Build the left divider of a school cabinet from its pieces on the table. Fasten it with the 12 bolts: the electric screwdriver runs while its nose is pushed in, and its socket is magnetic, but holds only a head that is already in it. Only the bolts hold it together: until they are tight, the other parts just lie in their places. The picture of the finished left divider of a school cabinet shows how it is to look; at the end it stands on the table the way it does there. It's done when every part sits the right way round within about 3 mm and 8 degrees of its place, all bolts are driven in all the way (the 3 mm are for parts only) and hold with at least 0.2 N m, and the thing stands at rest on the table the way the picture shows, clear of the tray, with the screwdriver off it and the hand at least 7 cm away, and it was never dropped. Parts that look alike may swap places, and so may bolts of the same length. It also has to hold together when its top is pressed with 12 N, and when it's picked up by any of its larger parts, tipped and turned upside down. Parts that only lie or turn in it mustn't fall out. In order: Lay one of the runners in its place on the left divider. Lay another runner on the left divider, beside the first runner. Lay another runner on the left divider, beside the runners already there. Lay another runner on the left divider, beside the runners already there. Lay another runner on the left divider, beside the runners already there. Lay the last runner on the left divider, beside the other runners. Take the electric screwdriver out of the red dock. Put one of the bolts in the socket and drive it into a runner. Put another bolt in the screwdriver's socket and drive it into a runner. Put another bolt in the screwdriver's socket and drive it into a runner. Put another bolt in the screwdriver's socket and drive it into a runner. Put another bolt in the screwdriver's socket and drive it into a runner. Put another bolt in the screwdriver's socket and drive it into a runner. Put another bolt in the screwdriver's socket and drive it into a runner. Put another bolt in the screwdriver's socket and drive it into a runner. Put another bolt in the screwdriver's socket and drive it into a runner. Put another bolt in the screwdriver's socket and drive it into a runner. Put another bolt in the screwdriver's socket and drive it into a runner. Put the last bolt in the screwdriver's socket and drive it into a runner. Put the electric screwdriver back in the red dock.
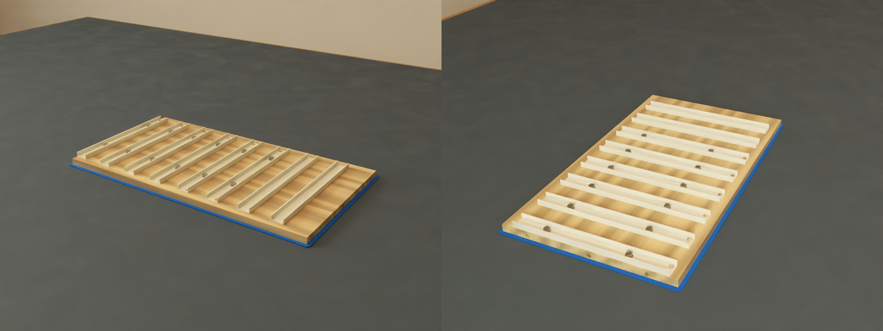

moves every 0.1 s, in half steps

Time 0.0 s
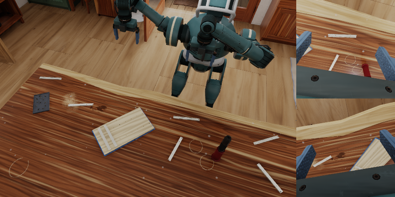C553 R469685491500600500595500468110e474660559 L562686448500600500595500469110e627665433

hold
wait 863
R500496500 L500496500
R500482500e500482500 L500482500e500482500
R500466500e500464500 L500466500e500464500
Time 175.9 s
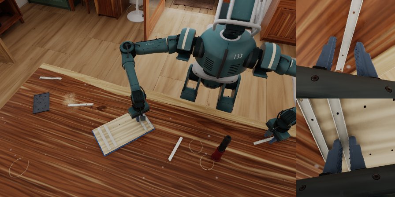C553 R485766412500600499414499449013e469697485 L661766380500600500473500596032e724694418

L498520501
L498510501
hold
hold
L500500500500500500475
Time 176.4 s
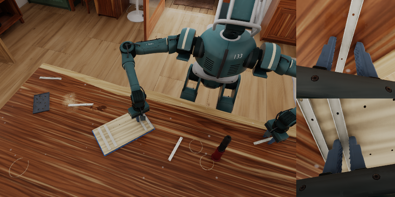C553 R485766412500600499414499449013e469697485 L661768380500600500473500596032e724695418

hold
hold
hold
hold
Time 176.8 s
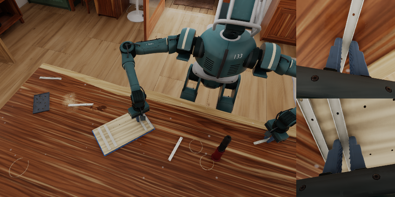C553 R485766412500600499414499449013e469697485 L661768381500600500473500596014e724695418

hold
L499500498
hold
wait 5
R501508502500500500514
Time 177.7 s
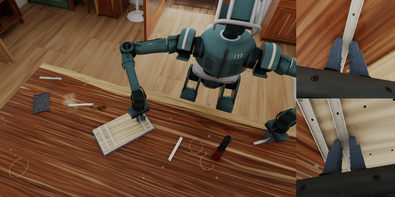C553 R485766412500600499414499449013e469697485 L661768380500600500473500596013e724695418

R501508502500500500511
R504510503501500497500
hold
hold
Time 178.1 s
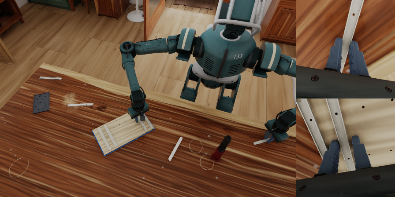C553 R484766411500600499414499449023e469697485 L661768380500600500473500596013e724695418

R505494502 L500492500
R505472502 L498480501
R502442499 L498462501
R501424502501500502500 L498446501
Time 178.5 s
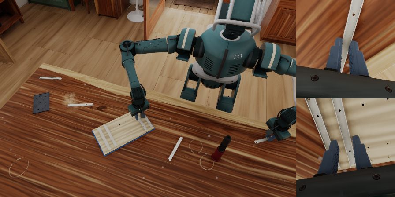C553 R485758412500600499414500449024e469696486 L661762380500600500473500596013e724694419

R502430504 L498440501
R502450504 L501440502499500498500
R501474502 L503452501
L502466499
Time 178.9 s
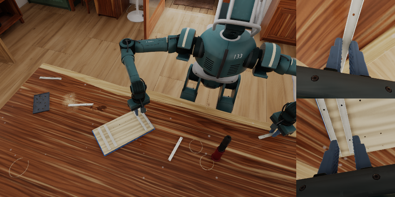C553 R485749412500600499414499449024e469693486 L661751381500600499473501596013e725692420

L500482500
R500500500 L500494500
hold
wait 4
B500499500
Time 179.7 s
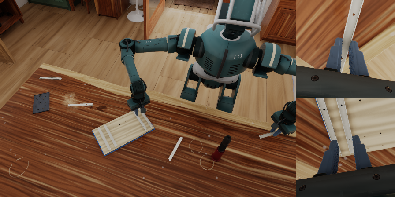C553 R485749412500600500414499449024e469693486 L661749381500600499473501596013e725692420

B500496500
B501493500
B501491500
B501488500
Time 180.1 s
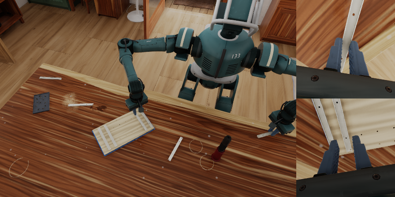C553 R482749413500600500414499449024e466693487 L658749381500600499473501596013e722692421

B501485500
B501483500
B502481500
B502478500
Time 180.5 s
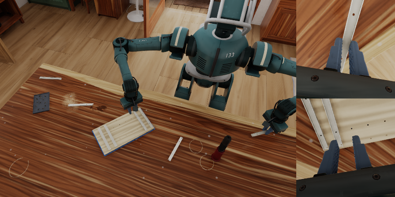C553 R475749415499600500414499449024e459693489 L650749383500600499473501596013e715692422

B502476500
B502474500
B502472500
B503470500
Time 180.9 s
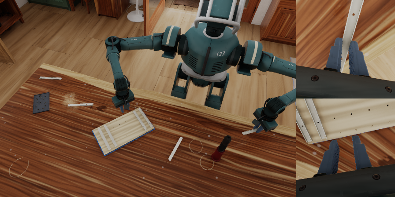C553 R463749418499600500414499449024e448693491 L639749386500600499473501596013e704692425

B503468500
B503467500
B503466499
B503464499
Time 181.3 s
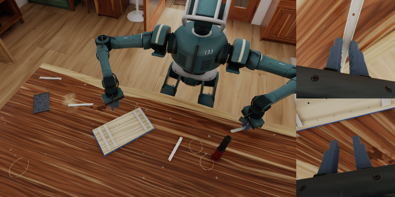C553 R449749421500600500414499449024e434693495 L624749389500600499473501596013e690692428

B503463500
B503462500
B503462500
B504461500
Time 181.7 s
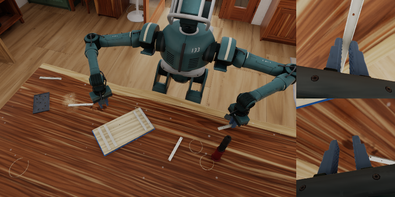C553 R432749425500600500414499449024e418693499 L608749393500600499473501596013e674692432

B504461500
B503460500
B503460500
B503460500
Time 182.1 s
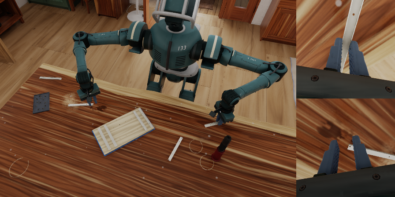C553 R415749429500600500414499449024e401693503 L591749398500600499473501596013e657692436

B504461500
B504462500
L500500500 B503462500
B503463500
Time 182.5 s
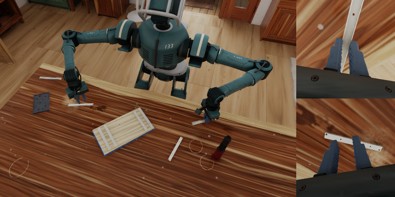C553 R401749433500600500414499449024e384693507 L576749401500600499473501596013e640692440

B503464499
B503466499
B503467500
B503469500
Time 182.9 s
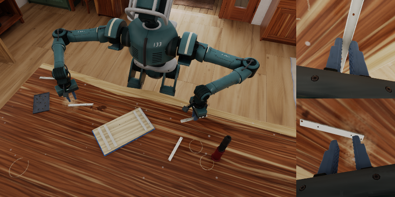C553 R384749437500600500414499449024e370693511 L560749405500600499473501596013e625692444

B503470500
B502472500
B502474500
B502477500
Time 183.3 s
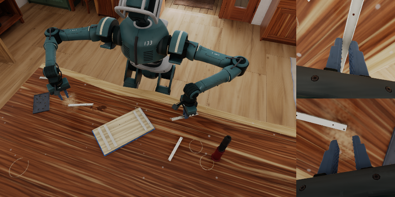C553 R372749440500600500414499449024e357693514 L548749408500600499473501596013e613692446

B502479500
B502481500
B501483500
B501486500
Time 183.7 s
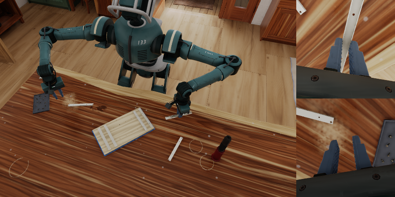C553 R364749442500600500414499449024e349693516 L540749410501600499473501596013e605692448

B501488500
B501491500
B501494500
B500497500
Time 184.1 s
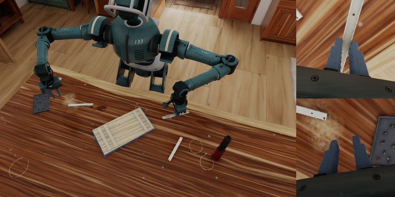C553 R361749442500600500414499449024e345693517 L537749410500600499473501596013e601692449

hold
R500500500
hold
hold
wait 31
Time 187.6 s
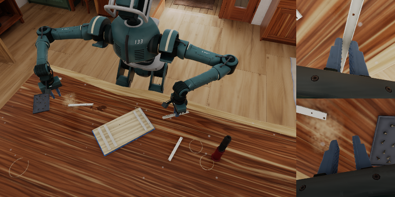C553 R361749443500600500414499449024e345693517 L537749410500600499473501596013e601692450

R513502500500492500500 L487500500500492500500
R531502500500478500503 L470502499500480500500
R555504499500458500500 L445502499500462500500
R577508497500440500505 L420500498500440500500
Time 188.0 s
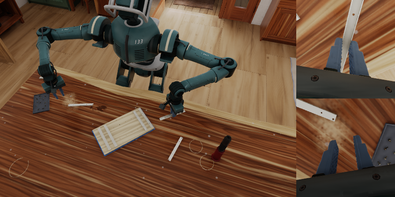C553 R368749443500600499424499435027e345694515 L530749410500600499458501591013e597693443

R591510494500430500500 L406498496500422500500
R600512494500426500500 L400498493498412501500
R600518494500426500500 L400500493498410501500
R593526493500428500500 L402500498499410503500e418512432
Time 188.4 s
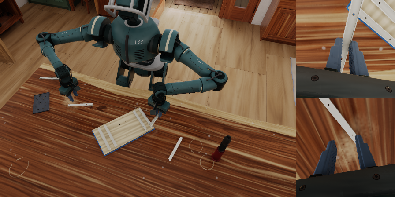C553 R387751442499600499462499407032e347696504 L511749409501600499417501556013e582699425

R572532495500440500500e513510451 L402506498501408502500
R547536496500456500500 L402512494501406502500
R524536499499476498500 L405522495498410501500
R509534500499490498500 L414530495498418501500
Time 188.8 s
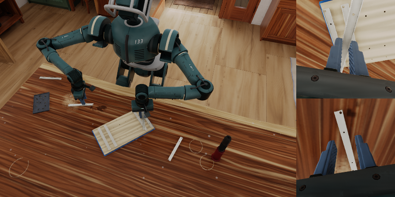C553 R401759441499600499502499400032e349699496 L490751408500600500400500491013e562701414

R500520500 L431532497500434500500
R500508500 L453534497501454502500
L474534498499474503500
L488532499
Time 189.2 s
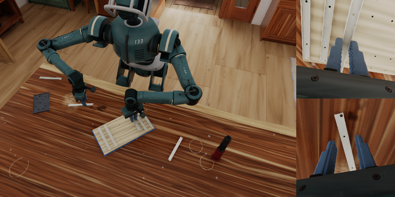C553 R401763441500600499504499400032e349701496 L476759407500600499414500449013e552707411

L496520500
L500508500
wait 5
L500500500
hold
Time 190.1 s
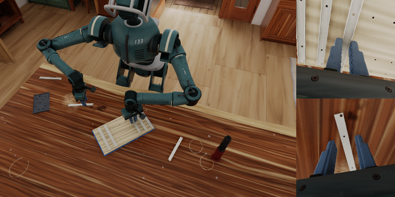C553 R401762441500600499504499400032e349700496 L476761407499600499414499448013e551708411

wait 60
L501508502
L502516504502500499500
L503518505
L502514504
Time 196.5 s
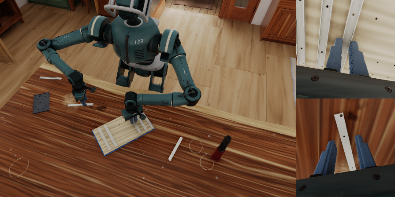C553 R401762441500600499504499400032e349700496 L476764407500600500414500448013e551709411

L503510501
L502508499
L500506500
L500506500
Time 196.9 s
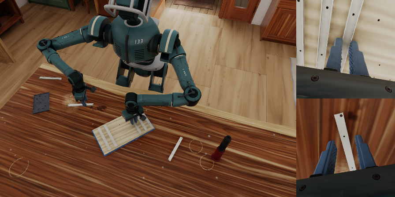C553 R401762441500600499504499400032e349700496 L476766407500600500414500448013e552710411

L500508500
L502508499
hold
L503508501
L501508502
L499508503
hold
L501508502
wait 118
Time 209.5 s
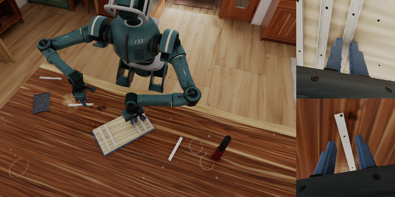C553 R401762441500600499504499400032e349700496 L476766407500600500414500448013e552710411

R500508500
R501522502502502499500
R502530504504502500500
R504528503
